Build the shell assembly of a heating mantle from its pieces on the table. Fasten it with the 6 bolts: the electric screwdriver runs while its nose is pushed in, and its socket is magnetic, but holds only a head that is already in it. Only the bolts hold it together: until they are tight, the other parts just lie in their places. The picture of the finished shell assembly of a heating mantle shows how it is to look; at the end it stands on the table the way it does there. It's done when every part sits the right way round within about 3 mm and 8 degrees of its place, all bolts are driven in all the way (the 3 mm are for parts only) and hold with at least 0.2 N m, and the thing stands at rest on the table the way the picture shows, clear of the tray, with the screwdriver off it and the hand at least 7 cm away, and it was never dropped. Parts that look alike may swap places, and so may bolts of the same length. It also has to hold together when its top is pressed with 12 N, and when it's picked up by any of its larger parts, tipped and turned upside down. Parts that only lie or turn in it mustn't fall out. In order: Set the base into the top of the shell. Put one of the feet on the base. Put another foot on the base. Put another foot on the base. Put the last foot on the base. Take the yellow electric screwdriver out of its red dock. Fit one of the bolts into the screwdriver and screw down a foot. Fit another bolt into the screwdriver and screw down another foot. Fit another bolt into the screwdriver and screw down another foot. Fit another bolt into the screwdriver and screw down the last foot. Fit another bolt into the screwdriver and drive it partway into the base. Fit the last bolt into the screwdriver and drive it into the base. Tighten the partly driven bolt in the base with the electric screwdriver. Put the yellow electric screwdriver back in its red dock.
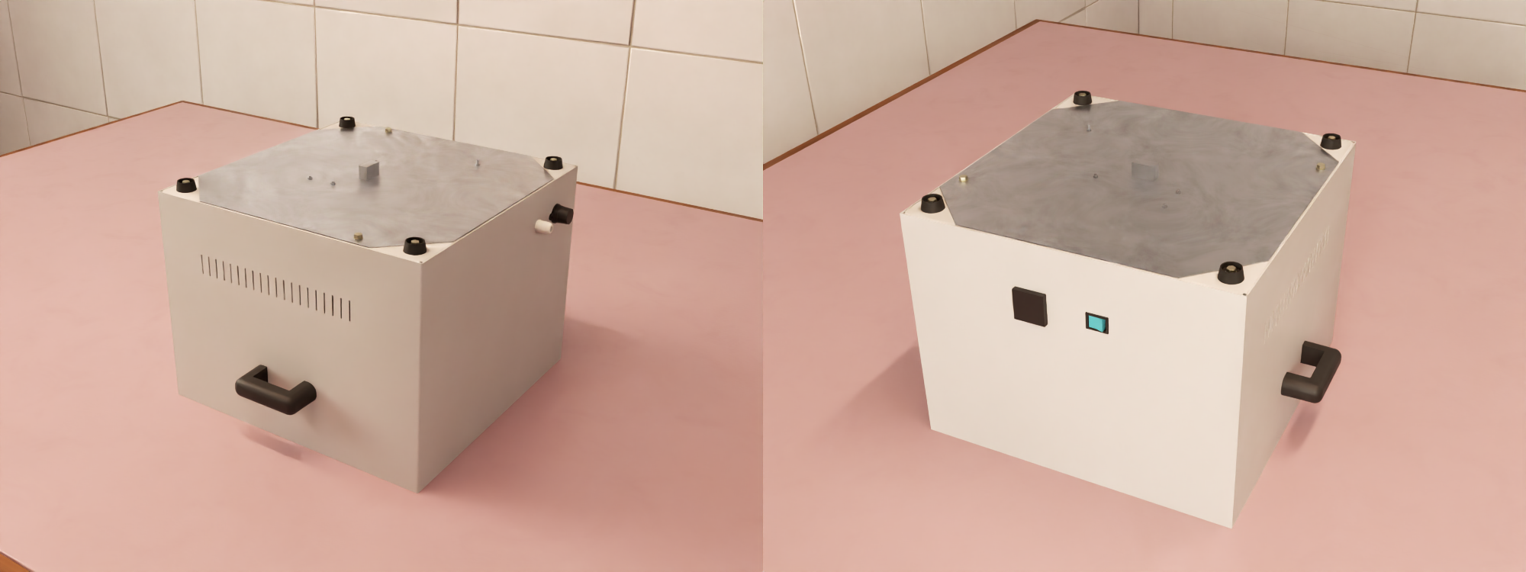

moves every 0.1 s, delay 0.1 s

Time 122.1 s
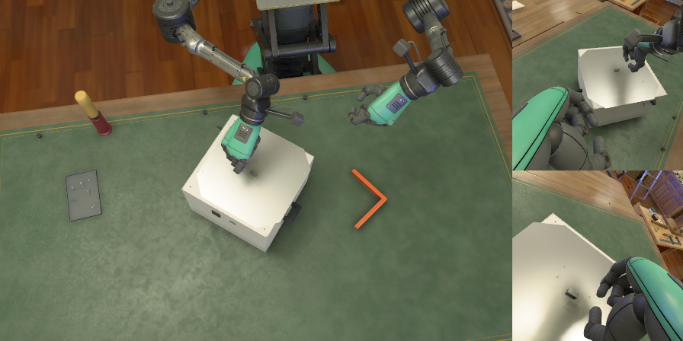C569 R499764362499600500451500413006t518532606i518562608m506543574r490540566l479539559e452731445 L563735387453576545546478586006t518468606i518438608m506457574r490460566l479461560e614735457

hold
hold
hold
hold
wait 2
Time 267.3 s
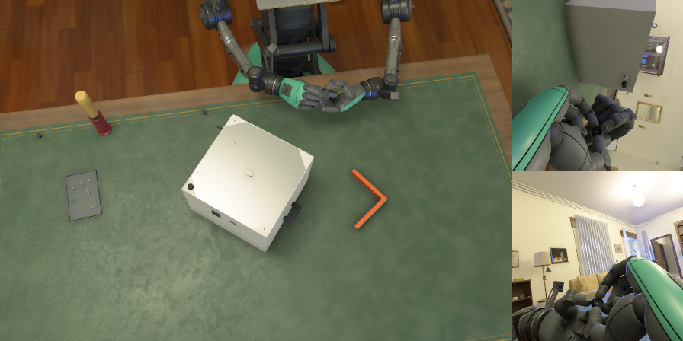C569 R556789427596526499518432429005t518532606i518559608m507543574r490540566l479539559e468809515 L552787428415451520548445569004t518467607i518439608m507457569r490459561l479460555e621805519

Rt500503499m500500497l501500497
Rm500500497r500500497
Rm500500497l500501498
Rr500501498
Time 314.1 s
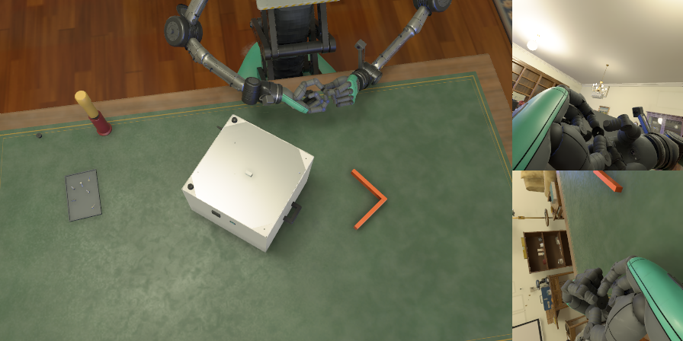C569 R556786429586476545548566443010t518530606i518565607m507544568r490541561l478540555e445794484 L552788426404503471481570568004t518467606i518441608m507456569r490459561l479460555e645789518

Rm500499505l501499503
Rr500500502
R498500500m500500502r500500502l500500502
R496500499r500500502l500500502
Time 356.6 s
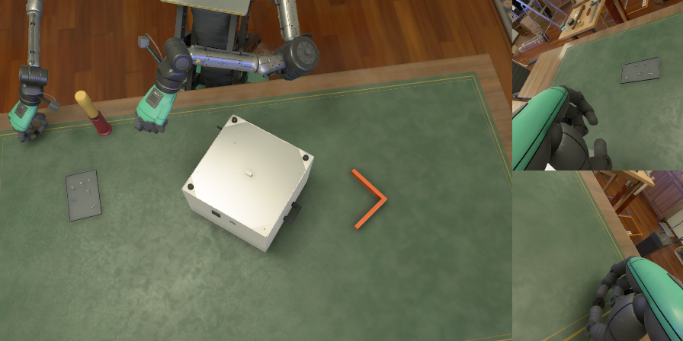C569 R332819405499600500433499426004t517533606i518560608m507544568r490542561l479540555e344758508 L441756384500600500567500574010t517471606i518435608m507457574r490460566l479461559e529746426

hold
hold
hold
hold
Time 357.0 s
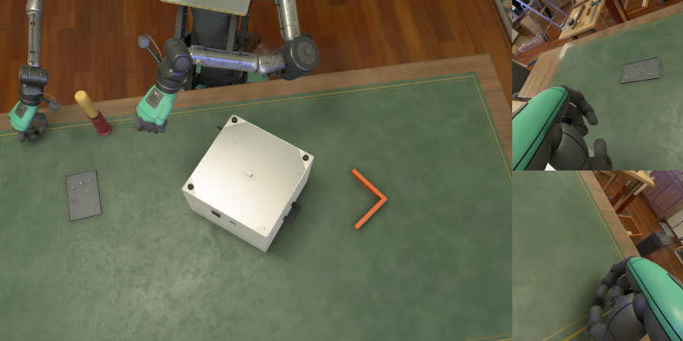C569 R332819405499600500433499426004t517533606i518560608m507544568r490542561l479540555e344758508 L441756384500600500567500574010t517471606i518435608m507457574r490460566l479461559e529746426

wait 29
R500498500
R501492500500499499500 L501499502500500503500
R502483500500499497500 L502498504500500506500t500501500i499499500
R508467501501500490500 L503498507500501511500
R514454502501499483500 L504498509500501516500i500499500
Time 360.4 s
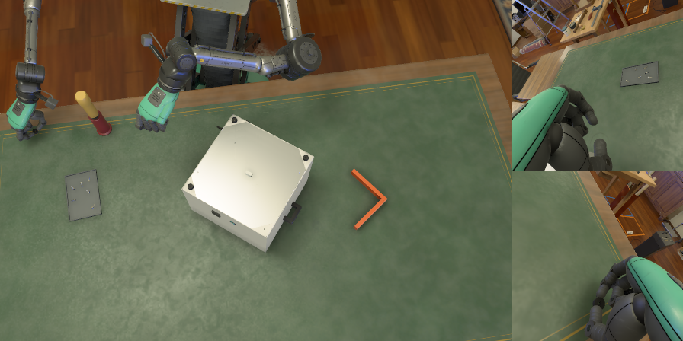C569 R334812405505600500434504425004t517533606i518560608m507544568r490542561l479540555e342755509 L441756386492600500567506574011t517472606i517435608m507457574r490460566l479461559e533749428

R517446501501499480500 L505497510501501518500
R518446501502499478500 L505497510501501519500
R518446500502498478500 L504497510501502519500
R518447501502498478500 L504498510500502519500t500501500i500499500
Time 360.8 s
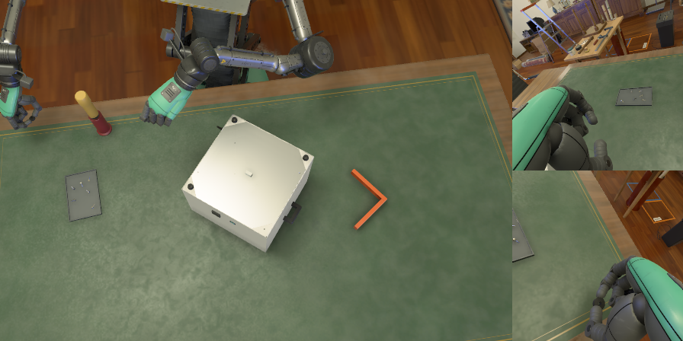C569 R343790406534594503439524424004t517533606i518560608m507544568r490542561l479540555e340749508 L442754390465594501564523573012t517472606i518434608m507457574r490460566l479461559e543757436

R518448501502498478500 L503498511500501519500
R519448500502498477500 L503498511501501519500
R519448500502499477500 L503498511501501519500
R519449501502499477500e501494484 L503499510501501518500
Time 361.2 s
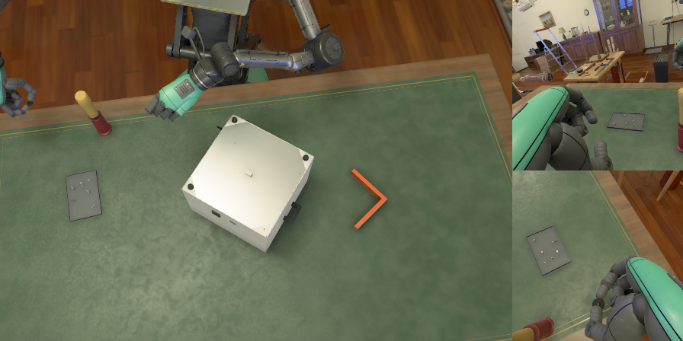C569 R351768406561579506451544424004t517533606i518560608m507544568r490542561l479540555e340748502 L442753394441581501557540572013t517473606i518433608m507457574r490460566l479461559e551764446

R523451502502498478500 L503499510501502518500
R528454502502498478500 L503499511500502519500
R535462503502499478500 L503499510500501519500
R541471504501499478500 L503499510501501519500
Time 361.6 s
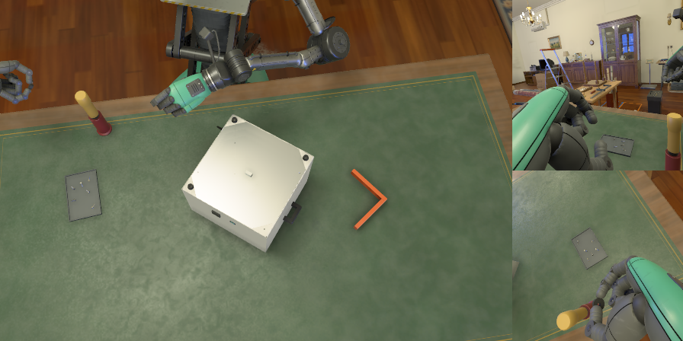C569 R362750407580559509467557425004t517533606i518560608m507544568r490542561l479540555e341746497 L443752398424565502547552571013t517473606i518433608m507457574r490460566l479461559e555769453

R548482504501498478500 L502499511501502519500
R552493504502498478500 L500499511501502519500
R554501503502499478500 L499500510500501519500
R555504504501499478500 L498501509500501519500
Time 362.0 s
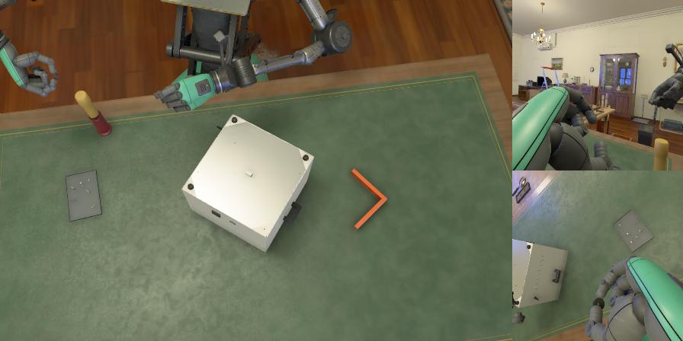C569 R386742409595528512490567426004t517533606i518560608m507544568r490542561l479540555e344755497 L443750403408539504531564570013t517473606i518433608m507457574r490460566l479461559e559774465

R556506504501499478500 L497501508501501518500
R557507504502499478500 L495500509501501518500
R557508505502499478500 L490500509500501516500
R556508505501499478500 L485501509500501513500
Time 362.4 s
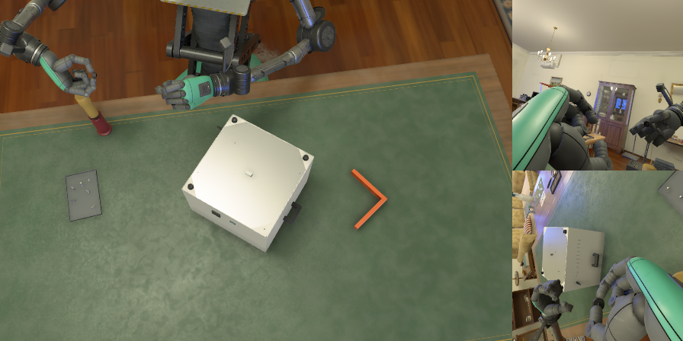C569 R409744412599497514512569428004t517533606i518560608m507544568r490542561l479540555e352768499 L440750406401515506514569571013t517473606i518433608m507457574r490460566l479461559e544788479

R550508503501499480500 L481501507500501507500
R542508502501499483500 L479502504e484504499
R530507501501499488500 L483501502
R519505501501500493500 L490501501
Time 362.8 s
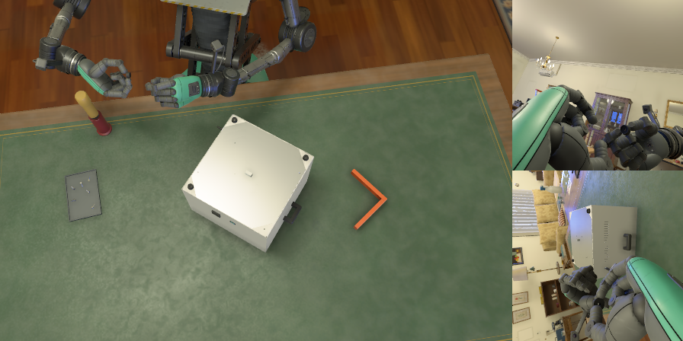C569 R427746413595472515530565430004t517533606i518560608m507544568r490542561l479540555e363778501 L432750408401508506510570570013t517473606i518433608m507457574r490460566l479461559e535792480

R508502501500500497500
L499500500
hold
R500500500t501502499
hold
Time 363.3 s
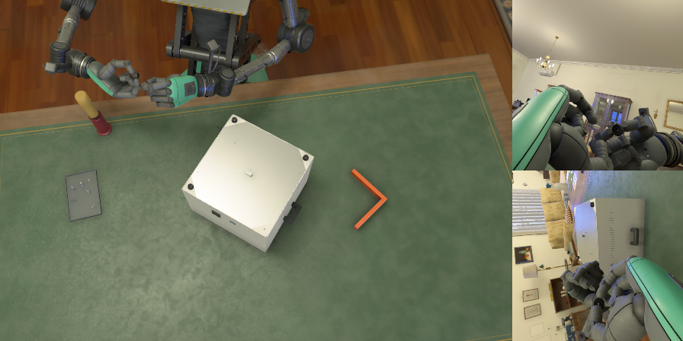C569 R429746413594469515532564430004t517533606i518560608m507544568r490542561l479540555e364780502 L431750408401508506511570570013t517473606i518433608m507457574r490460566l479461559e534792480

hold
hold
hold
hold
hold
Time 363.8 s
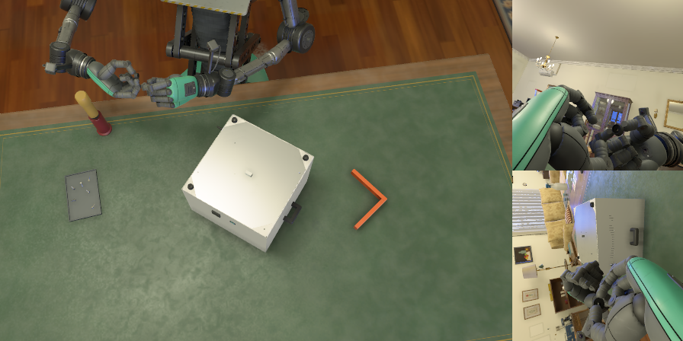C569 R429746413594470515532564430003t518534606i518560608m507544568r490542561l479540555e364780502 L431750408401509506511570570013t517473606i518433608m507457574r490460566l479461559e534792480

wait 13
Rt499502499
hold
hold
L499499501
L498498502500500501500
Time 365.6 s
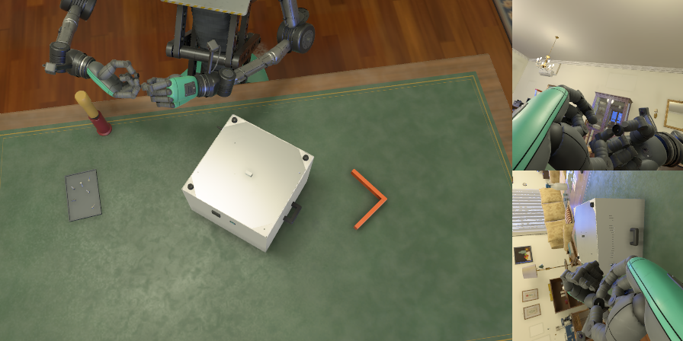C569 R429746413594470515532564430003t517534606i518560608m507544568r490542561l479540555e364780502 L431750408401508506511570570013t517473606i518433608m507457574r490460566l479461559e534792480

Rt501502499 L497497504
L495495507500501501500
L494494508500501501500
L492494508500501502500
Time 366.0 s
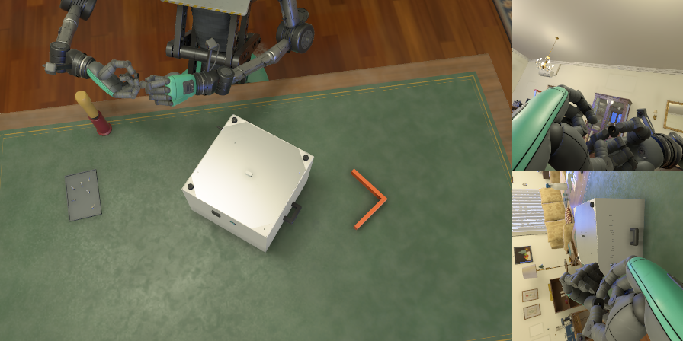C569 R429746413594470515532564430003t518534606i518560608m507544568r490542561l479540555e364780502 L430749410401507507510570570013t517473606i518433608m507457574r490460566l479461559e534792480

L491496506
L491498504
L493499502
L495500501
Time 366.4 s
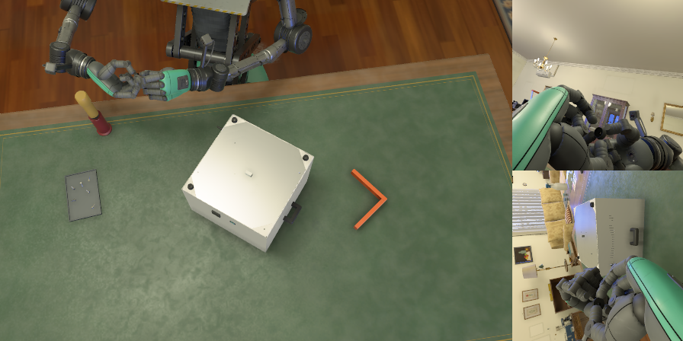C569 R429746413594470515532564430003t518534606i518560608m507544568r490542561l479540555e364780502 L426747412400506508509571570013t517473606i518433608m507457574r490460566l479461559e531792480

hold
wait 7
L500500500t500498500i500502500
Ri500498499 L499501500t500497499i500503499m500500497r500500498l500500499
Lr500500497l500500498
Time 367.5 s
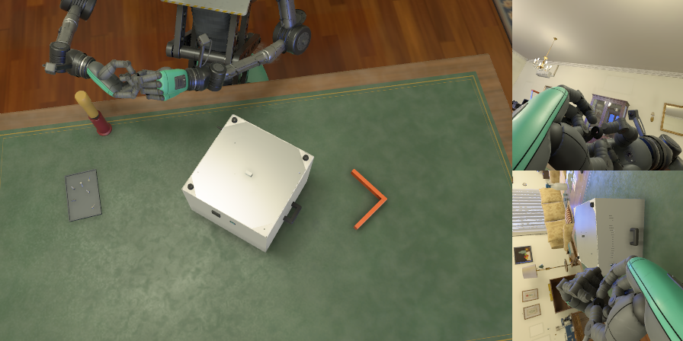C569 R429746413594470515532564430003t518534606i518560608m507544568r490542561l479540555e364780502 L425747412400506508509570570013t517473606i518433608m507457574r490460566l479461559e531792479

L500501500m500500497l500500497
Lt500499500i500501500m500500497r500500497
Lr500499498l500499498
L500499500t500499500i500501500m500500498r500499498
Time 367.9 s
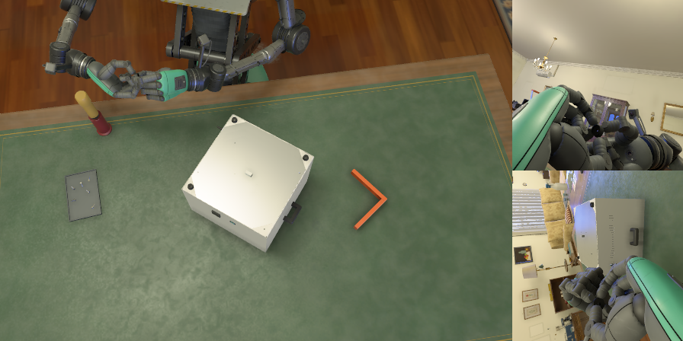C569 R429746413594470515532564430003t518534606i518560607m507544568r490542561l479540555e364780502 L425748412400506508509570570009t517470605i518436607m507457571r490460563l479461556e531793480

Lt500499500i500501500
Lt500498500i500502500m500500499
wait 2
Lt500499500i500501500
Li500501500
Lt500499500
Li500502500
Lt500499500
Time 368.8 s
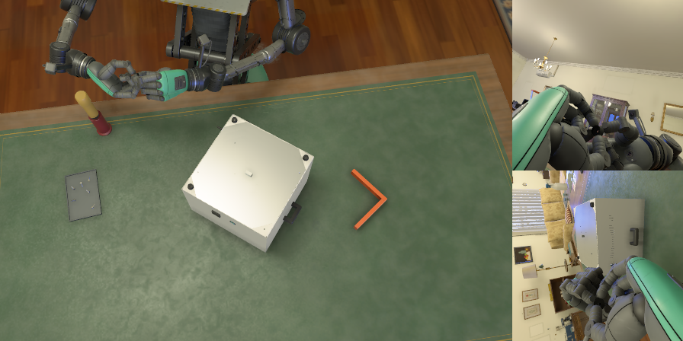C569 R429746413594470515532564430003t518534606i518560607m507544568r490542561l479540555e364780502 L425748412400506508509570570004t517467606i518439607m507457568r490459561l479460555e531792480

hold
Lt500498499i500502499
hold
hold
hold
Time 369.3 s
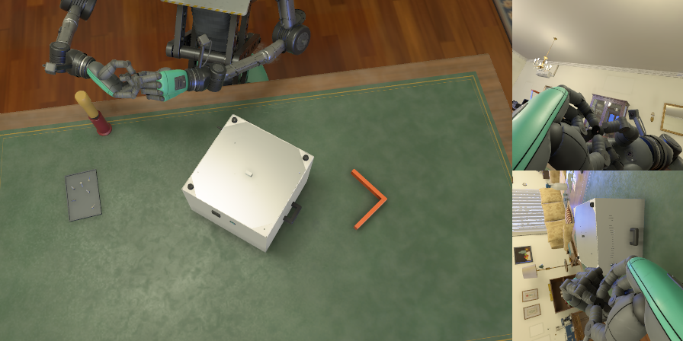C569 R429746413594470515532564430003t518534606i518560607m507544568r490542561l479540555e364780502 L425748412400506508509570570003t517466605i518439607m507457568r490459561l479460555e531792480

hold
Rt500501500i500499500
Rt500499500i500501500
hold
Rt500497501i500503500
Rt500496500i499504500m500500501r500500501l500500501
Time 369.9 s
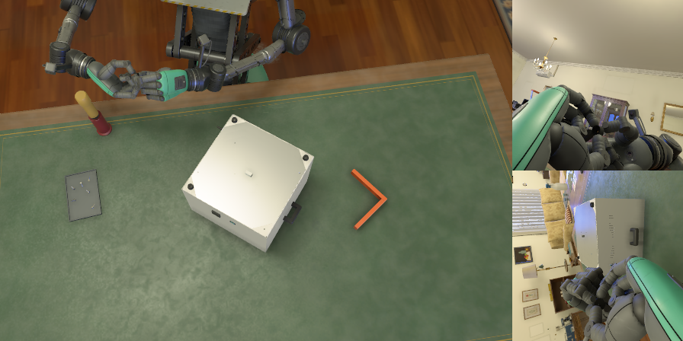C569 R429746413594470515532564430005t518532606i518561608m507544568r490542561l479540555e364780502 L425748412400506508510570570003t517466605i518439607m507457568r490459561l479460555e531792480

Rt500495501i499505500m500500503r500500502l500500502
Rt500497500m500499505
Rr500500502l500500502
Rt500499500i500501500m500500503r500500502l500500502
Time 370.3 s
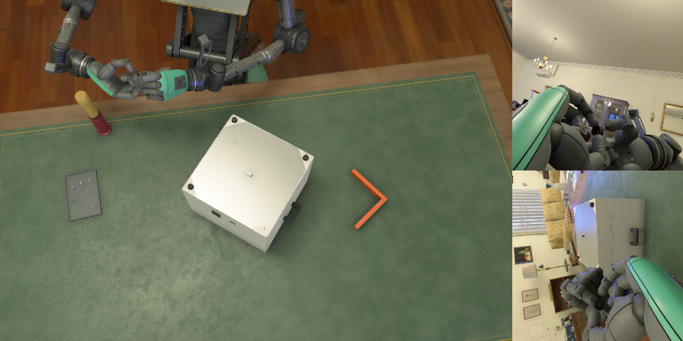C569 R429746413594470515532564430012t518528607i517566608m507543572r490542563l478540557e364780502 L425748412400506508509570570003t517466605i518439607m507457568r490459561l479460555e531792480

Rr500500502
R498500500r500499503l500499502
R495500501r500499502
R490501501
R485501501
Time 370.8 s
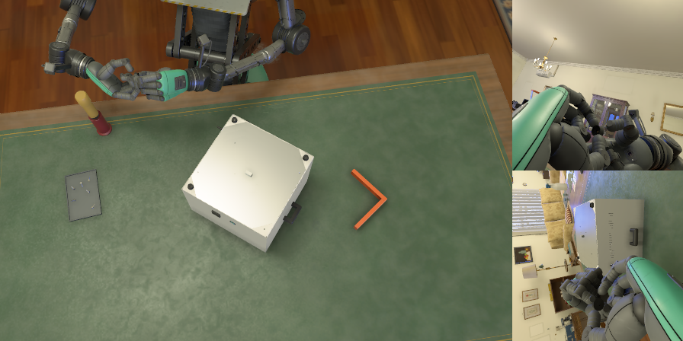C569 R428746413594470515532564430013t518527607i517566608m507544574r490541566l478539559e363779502 L425748412400506508509570570003t517466605i518439607m507457568r490459561l479460555e531792480

R478502501
R474503502
R481502502
hold
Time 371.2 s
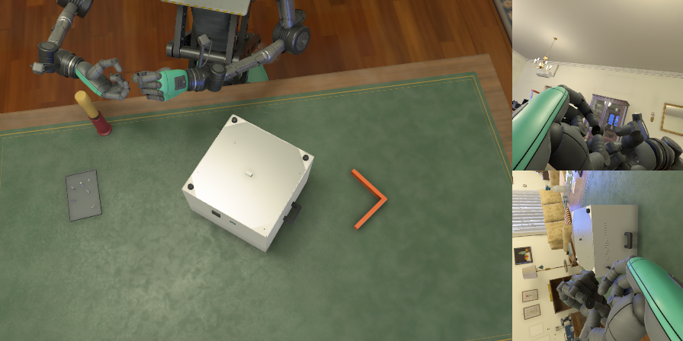C569 R420747414594470515532564430013t518527607i517566608m507544574r490540566l478539560e362778504 L425748412400506508509570570003t517466605i518439607m507457568r490459561l479460555e531792480

hold
hold
hold
hold
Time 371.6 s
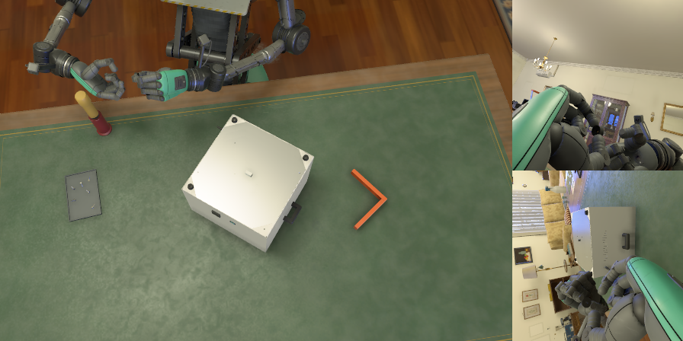C569 R418747414594470515532564430013t518527607i517566608m507544574r490540566l478539560e361778504 L425748412400506508509570570003t517466605i518439607m507457568r490459561l479460555e531792480

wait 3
Lt501499500
hold
hold
Lt500499500
hold
